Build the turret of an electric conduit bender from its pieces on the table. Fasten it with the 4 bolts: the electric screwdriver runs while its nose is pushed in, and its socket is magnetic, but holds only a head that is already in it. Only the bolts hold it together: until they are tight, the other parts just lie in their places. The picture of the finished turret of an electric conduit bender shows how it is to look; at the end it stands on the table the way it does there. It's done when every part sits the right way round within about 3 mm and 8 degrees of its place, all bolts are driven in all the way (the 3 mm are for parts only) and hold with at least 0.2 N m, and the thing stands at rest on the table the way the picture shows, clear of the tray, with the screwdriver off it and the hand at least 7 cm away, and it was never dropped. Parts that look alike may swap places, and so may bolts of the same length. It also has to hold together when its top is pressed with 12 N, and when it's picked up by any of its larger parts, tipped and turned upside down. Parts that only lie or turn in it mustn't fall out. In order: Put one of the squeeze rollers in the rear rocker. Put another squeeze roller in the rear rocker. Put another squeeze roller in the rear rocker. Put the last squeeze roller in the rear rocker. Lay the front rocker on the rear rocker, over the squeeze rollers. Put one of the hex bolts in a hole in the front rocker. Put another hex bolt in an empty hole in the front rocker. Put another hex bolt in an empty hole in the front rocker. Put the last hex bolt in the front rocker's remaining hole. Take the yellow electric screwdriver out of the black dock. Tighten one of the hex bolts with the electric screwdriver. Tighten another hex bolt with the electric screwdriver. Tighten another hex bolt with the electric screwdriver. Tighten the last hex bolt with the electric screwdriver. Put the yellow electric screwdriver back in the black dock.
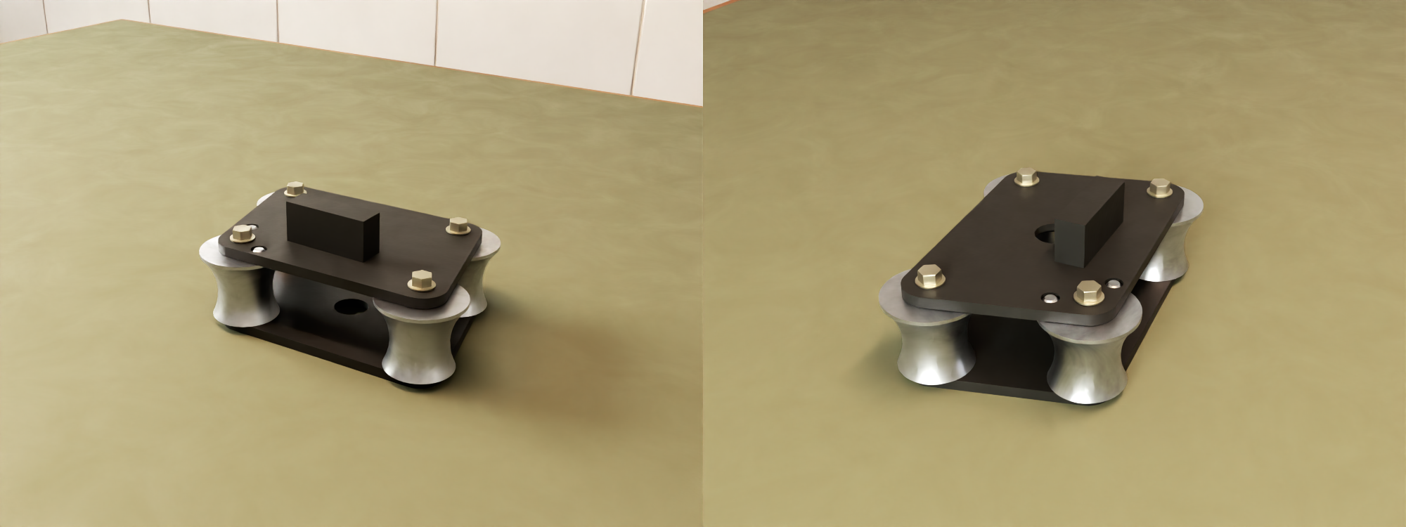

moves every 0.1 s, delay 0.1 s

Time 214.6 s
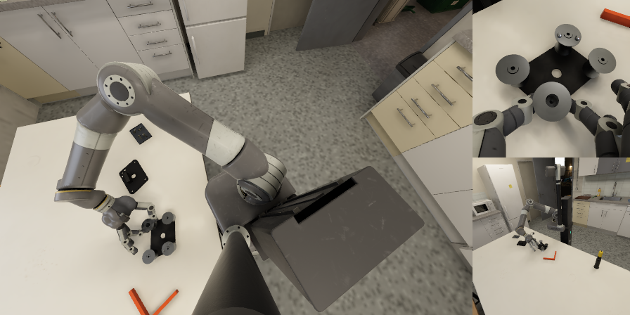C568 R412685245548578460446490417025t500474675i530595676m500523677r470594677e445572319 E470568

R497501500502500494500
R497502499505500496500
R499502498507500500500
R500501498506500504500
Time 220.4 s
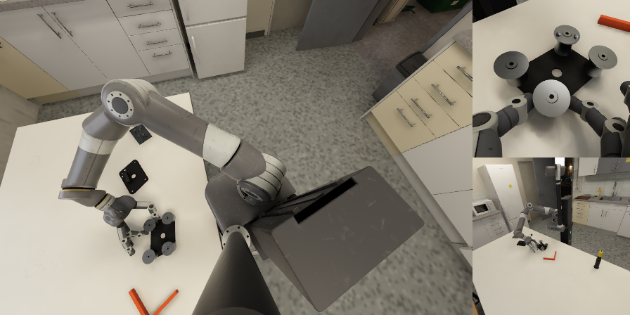C568 R411688245557570457445493417048t500464676i530608669m500535678r470609669e439582318 E470568

Ri500512491r500512491
Ri500507495r500507494
Ri500504497r500503497
hold
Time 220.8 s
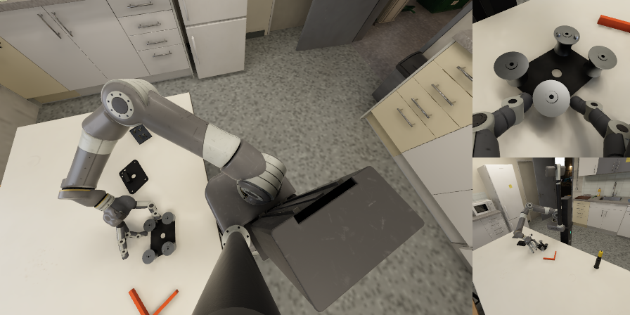C568 R411688245557570457445493417055t500460676i530624658m500538678r470623659e439582318 E470568

Rr500504496
Ri500502498
hold
Ri500504496
hold
hold
Ri500504496
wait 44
R500497500
R500489500
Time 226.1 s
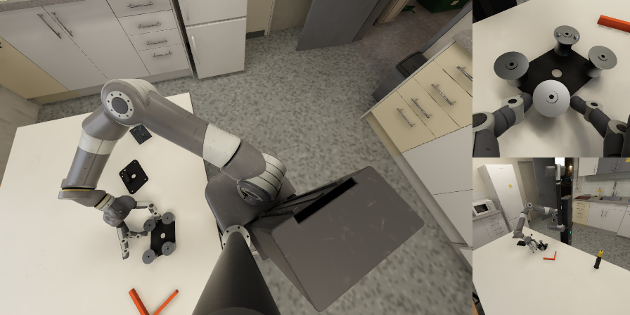C568 R411688245557570457445493417055t500460676i530622660m500538678r470621660e439582318 E470568

R499479502501501501500
R495468507502503504500
R490463515504505507500
R482469526509509511500
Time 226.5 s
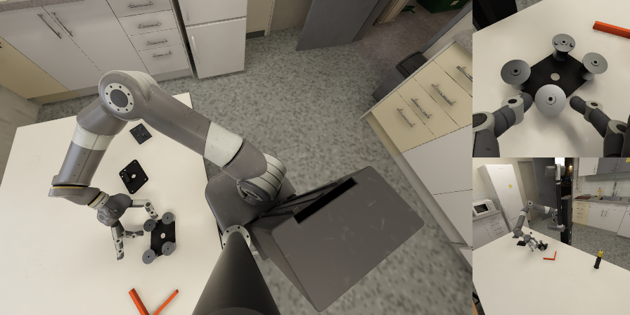C568 R410679247554573457444493418055t500460676i530622660m500538678r470621660e443575319 E470568

R476478533512513515500t500505500i500503497m500495500r500504497
R473485537513514516500t500511500m500489500
R473489538514513514500t500511500m500489500
R472491538513512511500t500503500i500503497m500496500r500501499
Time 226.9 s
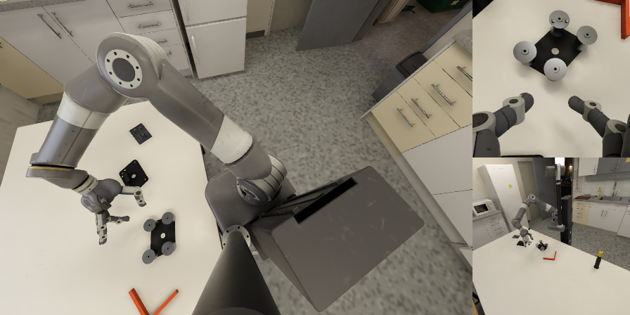C568 R399670261530588463431493428047t500464676i530621660m500534678r470623658e456558319 E470568

R471492538511510510500t500509498i500500499m500486496r500496503
R470492539510507508500t500516495i500497502m500476492r500493506
R469493539508506506500t500520493i500494505m500472489r500493506
R470496537506505504500t500498502i500499500m500508504r500499500
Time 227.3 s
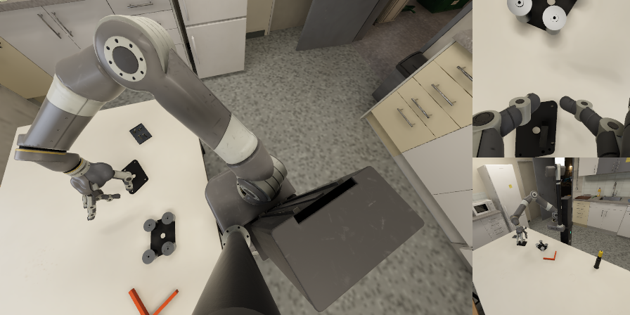C568 R385666278511596476422494438020t500474674i530617664m500518674r470621660e461551317 E470568

R474500534505503503500i500511490r500506495
R481508526504502502500i500512490
R487516518503502502500i500513489
R492523511i500508493
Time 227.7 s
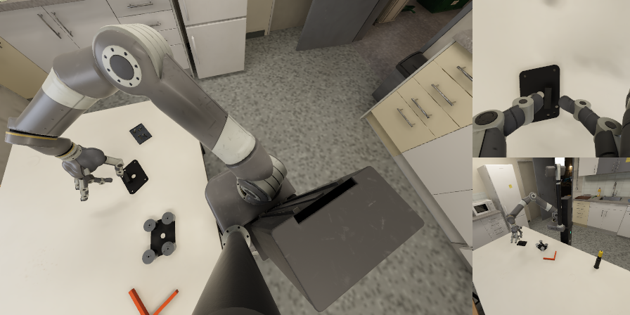C568 R374667293506598483418495442025t500475675i530618663m500523678r470624658e457555318 E470568

R496523505i500503497
R499519501
R501513500
hold
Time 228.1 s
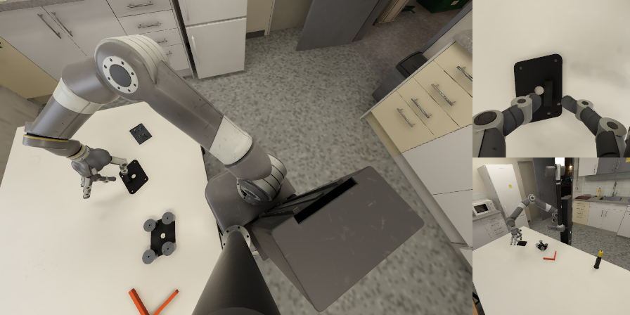C568 R371676296505599484418495443029t500473676i530625657m500525678r470625657e454560319 E470568

hold
hold
R500500500
hold
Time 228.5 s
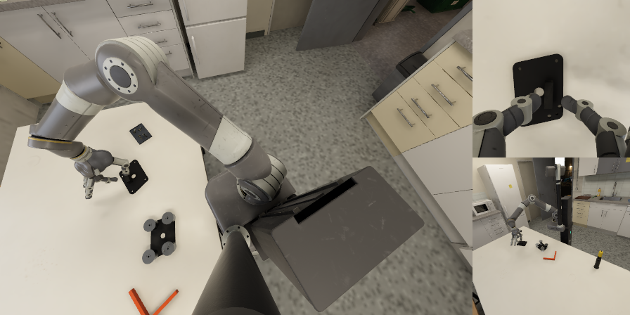C568 R371678296505599484418495443029t500473676i530625656m500525678r470625657e454560319 E470568

hold
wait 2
R500506502
R501513503500500501500e498507506
R501519504
